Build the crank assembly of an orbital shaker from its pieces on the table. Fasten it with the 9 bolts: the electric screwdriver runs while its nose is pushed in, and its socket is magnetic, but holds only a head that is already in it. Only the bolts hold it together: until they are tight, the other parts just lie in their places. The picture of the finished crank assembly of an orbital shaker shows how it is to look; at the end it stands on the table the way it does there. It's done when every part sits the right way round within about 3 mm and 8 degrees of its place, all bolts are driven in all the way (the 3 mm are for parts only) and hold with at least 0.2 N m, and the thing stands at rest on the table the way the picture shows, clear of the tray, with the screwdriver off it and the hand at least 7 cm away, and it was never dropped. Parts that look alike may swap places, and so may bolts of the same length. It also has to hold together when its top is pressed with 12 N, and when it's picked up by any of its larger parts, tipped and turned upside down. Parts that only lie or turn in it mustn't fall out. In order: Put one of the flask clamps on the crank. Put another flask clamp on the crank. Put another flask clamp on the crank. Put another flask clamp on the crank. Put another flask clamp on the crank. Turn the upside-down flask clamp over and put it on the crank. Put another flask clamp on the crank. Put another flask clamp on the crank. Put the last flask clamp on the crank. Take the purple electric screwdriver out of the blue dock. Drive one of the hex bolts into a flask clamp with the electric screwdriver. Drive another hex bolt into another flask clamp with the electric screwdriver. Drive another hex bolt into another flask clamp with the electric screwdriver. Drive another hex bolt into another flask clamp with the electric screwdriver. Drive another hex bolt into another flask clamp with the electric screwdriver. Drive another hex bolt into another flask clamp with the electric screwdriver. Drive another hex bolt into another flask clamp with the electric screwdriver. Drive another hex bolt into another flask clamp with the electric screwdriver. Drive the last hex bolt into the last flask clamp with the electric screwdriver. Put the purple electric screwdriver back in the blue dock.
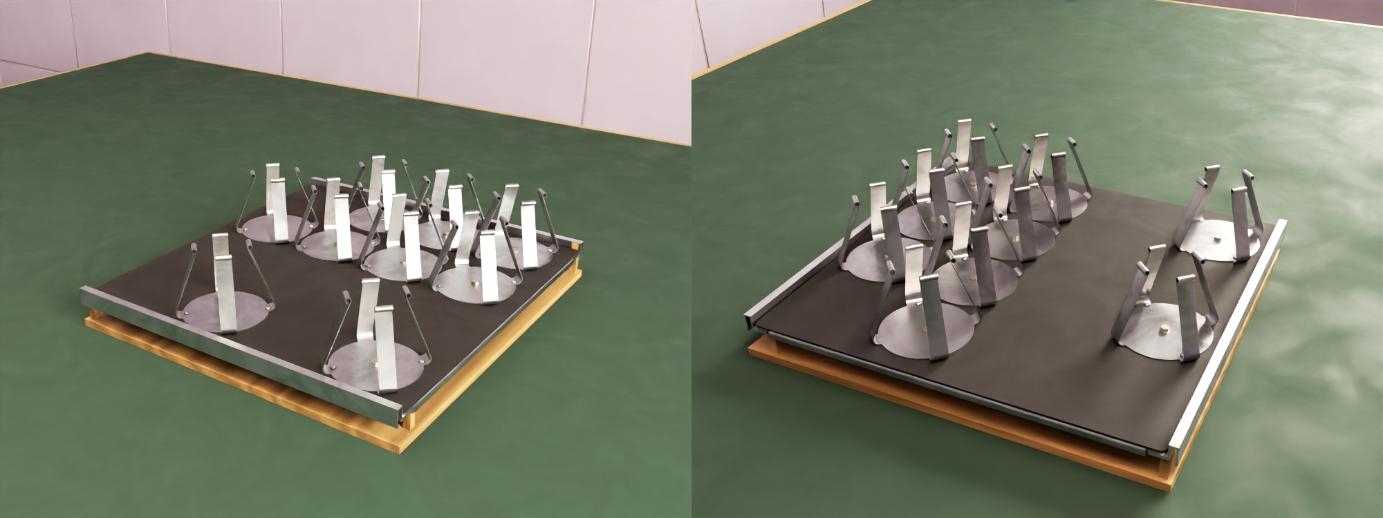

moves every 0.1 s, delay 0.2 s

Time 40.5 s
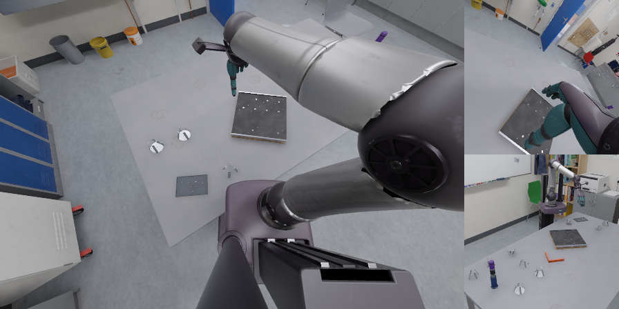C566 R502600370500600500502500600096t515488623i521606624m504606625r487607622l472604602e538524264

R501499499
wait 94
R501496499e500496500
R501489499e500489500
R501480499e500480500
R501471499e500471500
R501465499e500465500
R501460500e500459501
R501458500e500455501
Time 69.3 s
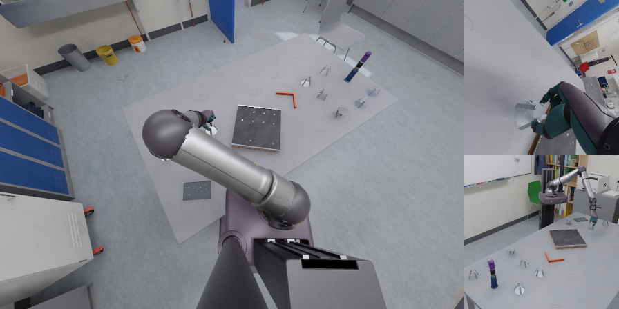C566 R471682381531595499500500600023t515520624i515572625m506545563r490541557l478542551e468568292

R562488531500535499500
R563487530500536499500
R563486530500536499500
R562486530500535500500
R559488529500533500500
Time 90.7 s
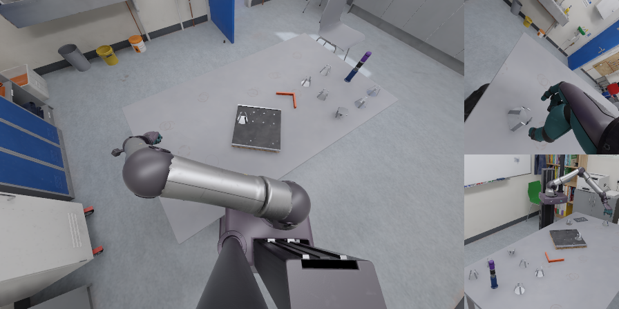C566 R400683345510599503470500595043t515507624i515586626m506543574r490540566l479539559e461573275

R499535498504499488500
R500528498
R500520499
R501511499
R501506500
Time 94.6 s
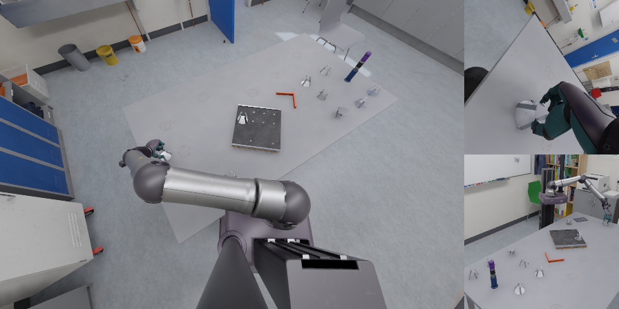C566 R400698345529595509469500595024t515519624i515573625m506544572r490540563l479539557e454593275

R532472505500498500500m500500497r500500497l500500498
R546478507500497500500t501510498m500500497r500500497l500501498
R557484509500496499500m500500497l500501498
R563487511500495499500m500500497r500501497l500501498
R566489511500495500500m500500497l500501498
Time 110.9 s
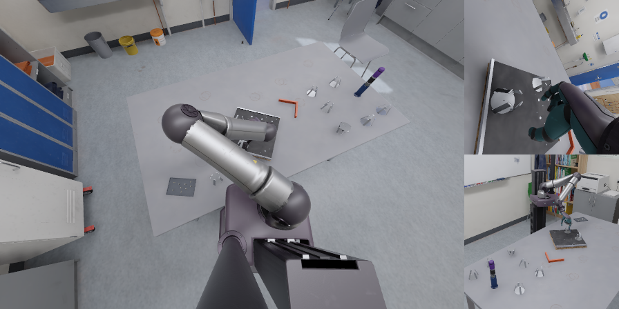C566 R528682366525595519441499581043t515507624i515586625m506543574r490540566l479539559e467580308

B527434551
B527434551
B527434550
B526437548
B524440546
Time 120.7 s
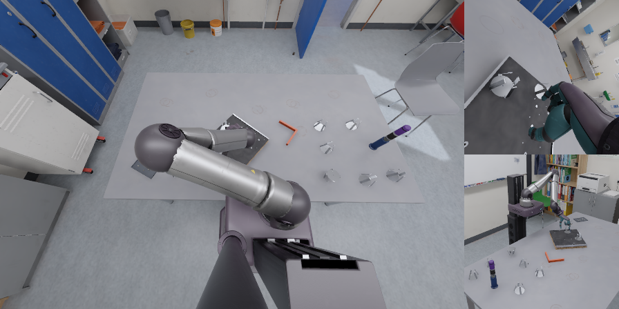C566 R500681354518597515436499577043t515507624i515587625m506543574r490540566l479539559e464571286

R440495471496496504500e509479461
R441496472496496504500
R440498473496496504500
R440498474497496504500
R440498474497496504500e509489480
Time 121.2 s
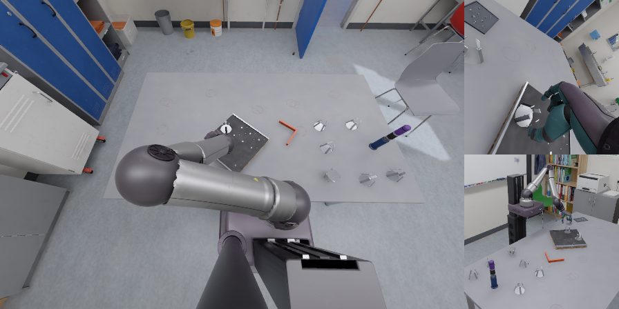C566 R475679343512599511432500574044t515506624i515587625m506543574r490540566l479539559e467561269

R441497473496496504500
R441497472496496504500
R442497472496496504500e507492491
R442497472496496504500
R443497472496496504500
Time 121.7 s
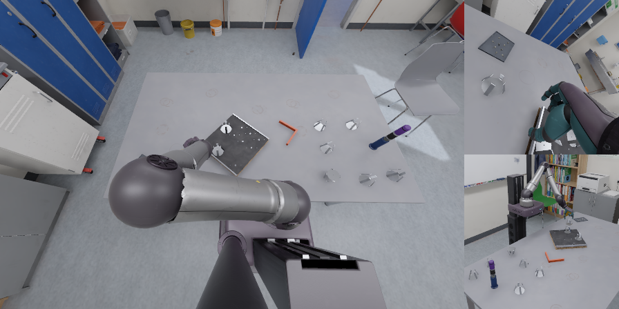C566 R450679333506600506428500570044t515506624i515587625m506543574r490540566l479539559e471556262

R444498474496496504500
R451498478496496504500
R462498483
R476498490
R488498494
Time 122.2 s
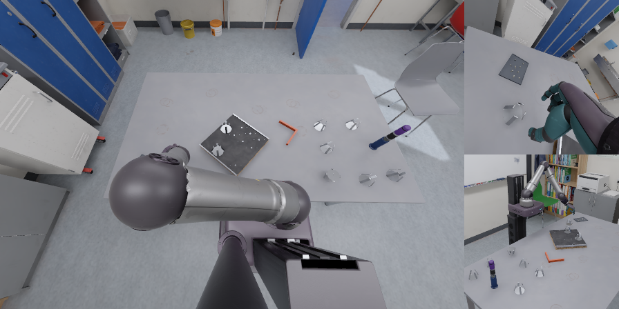C566 R427678322501600501425500566044t515506624i515587625m506543574r490540566l479539559e473554262

hold
hold
hold
hold
R501500500
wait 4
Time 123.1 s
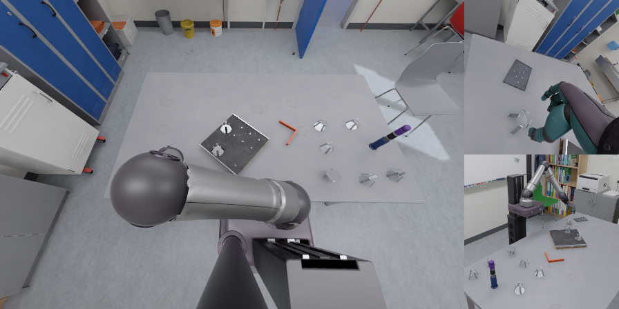C566 R423678320500600500424500565044t515506624i515587625m506543574r490540566l479539559e473554263

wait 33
Re504496512
Re506493518
Re507492522
Re507494520
hold
Re506496517
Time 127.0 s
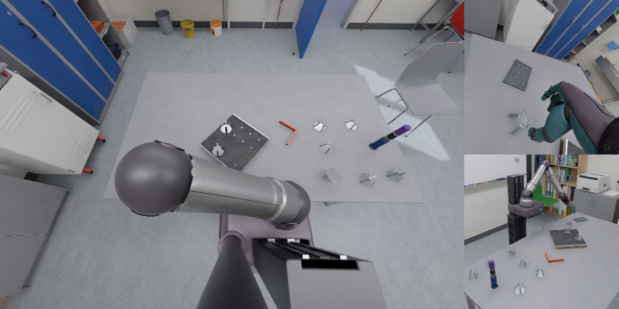C566 R423678320500600500424500565044t515506624i515587625m506543574r490540566l479539559e474552267

hold
Re506496519
hold
Re507496519
Re507497519
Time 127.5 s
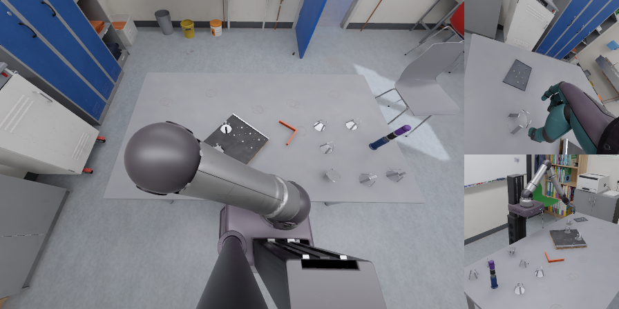C566 R423678320500600500424500565044t515506624i515587625m506543574r490540566l479539559e477550273

Re508497522
Re508498522
Re509498523
Re510499526
Re512499530
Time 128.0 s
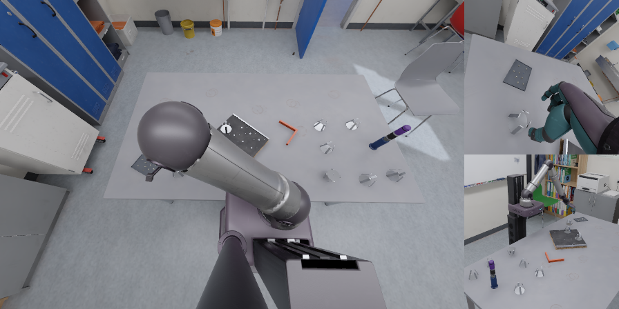C566 R423678320500600500424500565044t515506624i515587625m506543574r490540566l479539559e480549281

R501500500e511501529
R501504499502499498500
R500511498505499495500e488509495
R500521495510500491500
R499530494514500489500
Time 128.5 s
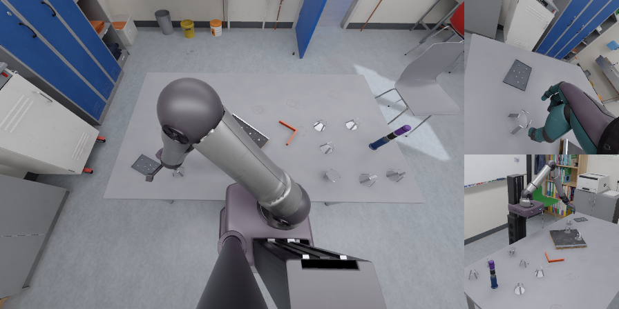C566 R422678320500600500424500565044t515506624i515587625m506543574r490540566l479539559e484548291

R500536493516500487500
R500537494515500488500
R501535496511500491500
R501530497507500495500
R501521499
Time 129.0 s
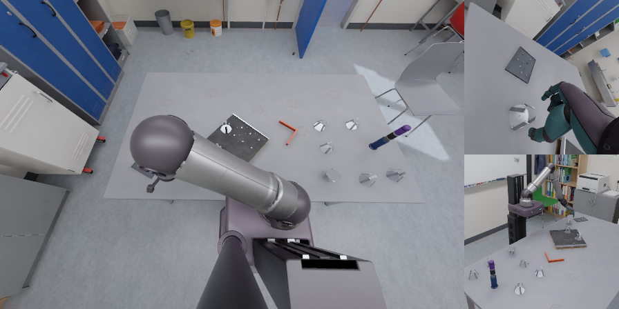C566 R423690319515597517424500565044t515506624i515587625m506543574r490540566l479539559e471558279

R501514500502500499500
hold
hold
hold
hold
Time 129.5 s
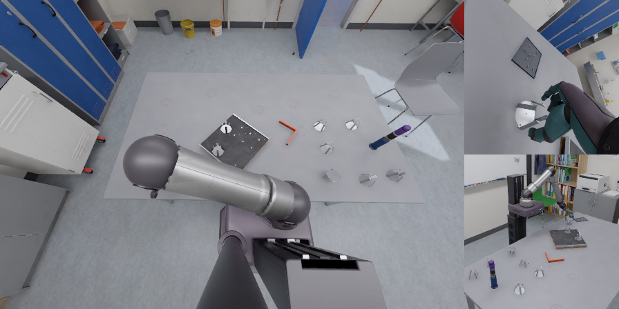C566 R423699319520595523424500565044t515506624i515587625m506543574r490540566l479539559e465566277

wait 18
Rt500501500i500499500
Rt500512500i500488500
hold
Rt500511500i500488500
Rt500509500
Rt500507500i500495500
Rt500499500i500497500
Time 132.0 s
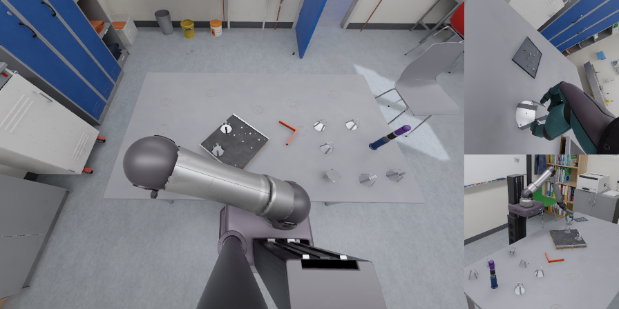C566 R423699319520595523424500565027t515517624i515576625m506543574r490540566l479539559e465567277

Rt501502499i501492498m500500499r500500499l500500499
Rt501507498i502488497m500500497r500500497l501500497
R502496499t501509499
R502489499t501512498i501489498m500500497r500500497
R503476500m500500497r500500497l501500497
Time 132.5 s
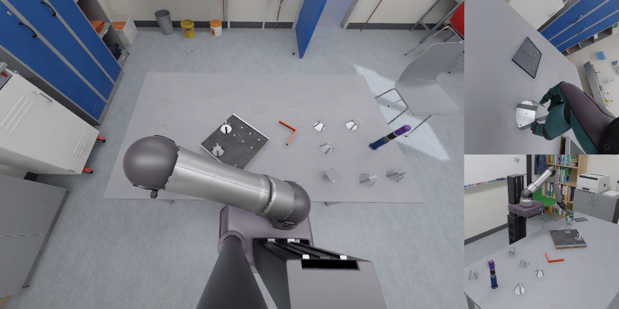C566 R423699319520595523424500565025t515517624i515572625m506543573r490540565l479539558e465567277

R504463501500501500500t501511498m500500497
R511456507500507500500i501490499m500500497r500500497
R520458514500514500500m500500497r500500497l500500498
R532465525500523500500m500500497
R542474534500530500500t500510499m500500497r499501498l500501498e519482513
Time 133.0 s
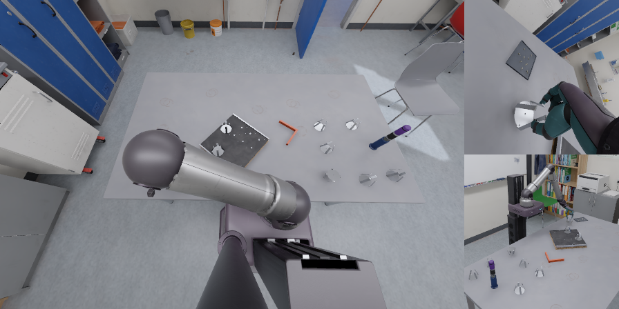C566 R424689319520595523425500566022t516520624i515570625m506543568r491540560l480539554e470559276

R548481539500534500500r499501498
R551485541500536499500m500501498l500501499
R552487541500537499500r500501499l500501499
R552488541500537499500
R552489541500537500500m500501499r500502499l500501499e511498525
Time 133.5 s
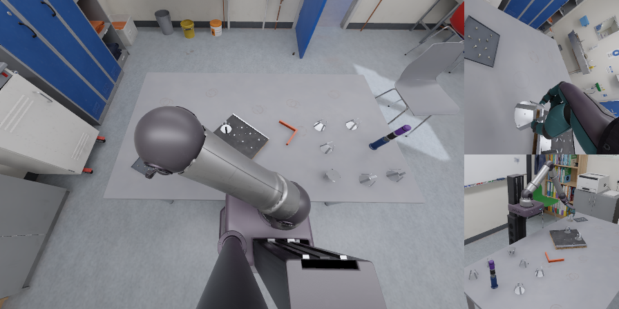C566 R440678332527595513456500590022t515520624i515570625m507544564r490541557l479540552e478551281

R551489542500537500500
R551490542500538500500
R551490541500538499500l500501500
R551492541500537499500e509506530
R551493541500537499500
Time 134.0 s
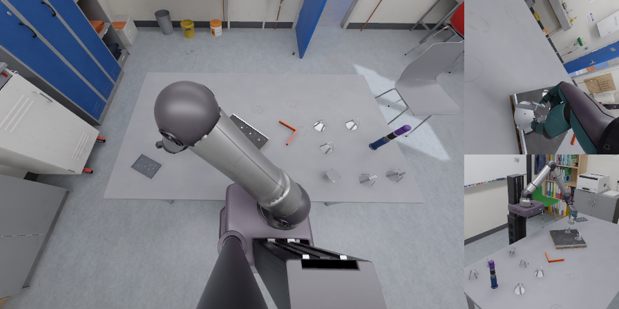C566 R460674349530595498507500600023t515520624i515570625m506545563r490542556l478541551e483549291

R552494542500537500500
R552495542500537500500
R553496541500537500500e512516536
R553498540500537499500e517518541
R553499539500537499500e525520545
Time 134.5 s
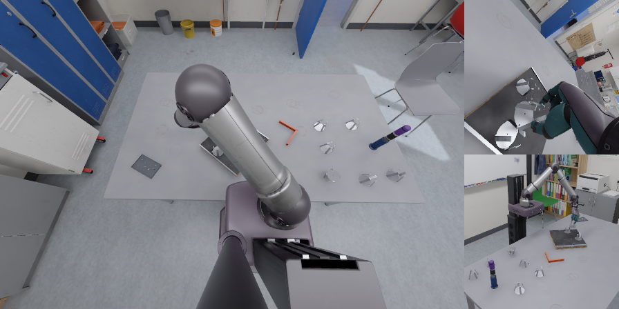C566 R481672365525595483557500582023t515520624i515570625m506545563r490543556l478542551e488553305

R554500539500537500500e536521551
R554501539500537500500e545524553
R554502538500536500500e550528552
R548509533500532500500e546532547
R539517527500527500500e538535540
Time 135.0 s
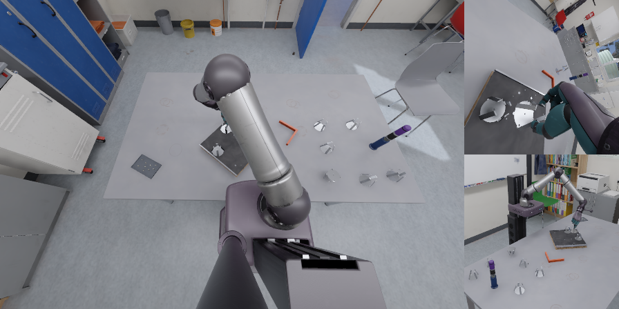C566 R502671381513595472590500543023t515520624i515570625m506545563r490543556l478542551e499560323

R526527518500518500500
R515536510500510500500e518535526
R507537504
R503531501
R501520500
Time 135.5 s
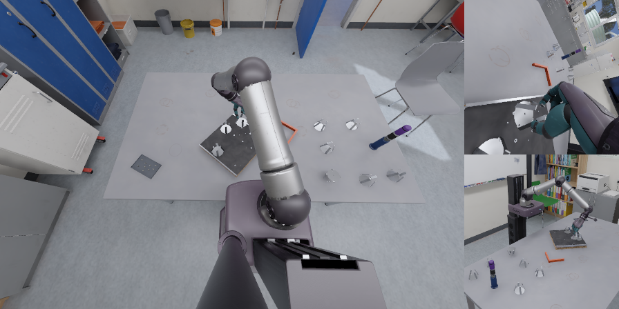C566 R515679391503595469600500509023t515520624i515570625m506545563r490543556l478542551e513573338

R501510500501500500500
hold
R501500499
hold
hold
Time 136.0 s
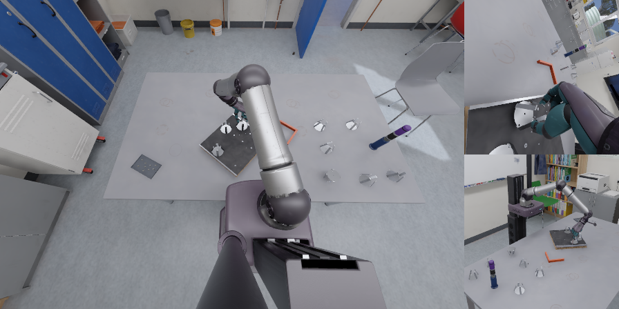C566 R516688392503595469600499508023t515520624i515570625m506545563r490543556l478542551e515580342

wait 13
R501500499
R500502499499500499500
R499504499
R499506498498500498500
R499506498498500498500
R500506498
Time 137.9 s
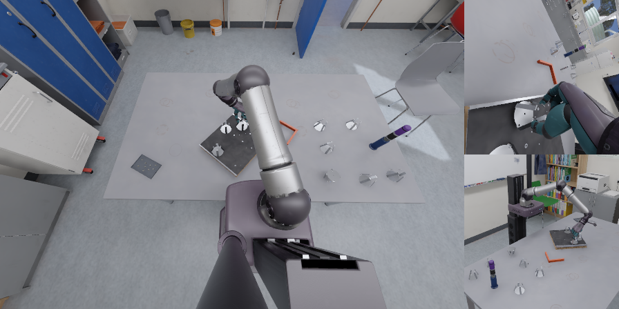C566 R516689392504595468600499508023t515520624i515570625m506545563r490543556l478542551e514581342

R500504499
hold
R500501499
Rt501510498
hold
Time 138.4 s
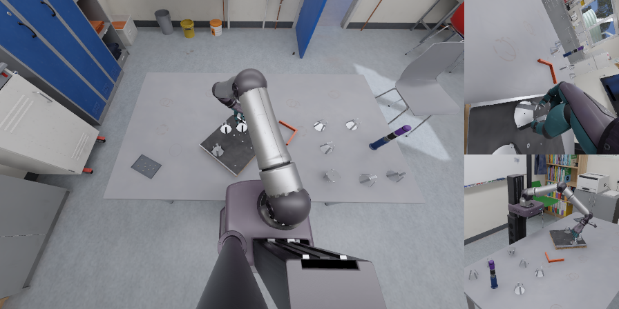C566 R516691391506594467600497508023t515520624i515570625m506545563r490543556l478542551e513584343

hold
hold
hold
hold
hold
hold
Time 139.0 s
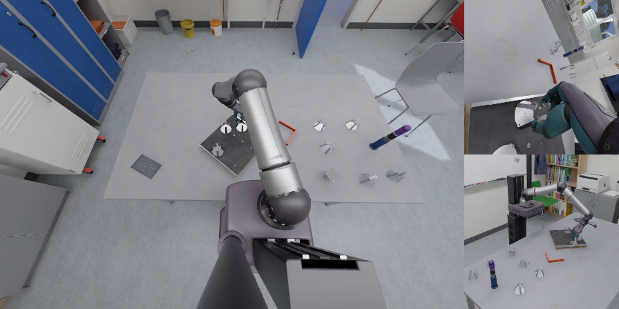C566 R515691391506594467600497508022t516521624i515570626m506545563r490543556l478542551e513584343

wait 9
Rt500507499i501492498
Rt500503500i500497500
Rt500499500i500501500
Rt500497500i500503500
Rt500495500i500505500
Rt500485500i500517500m500499505r500499504l500500502
Rt500489500i500514500m500499506l501498505
Rm500500506r500497504l501497505
Ri500501499m500500506r500499505l501498505
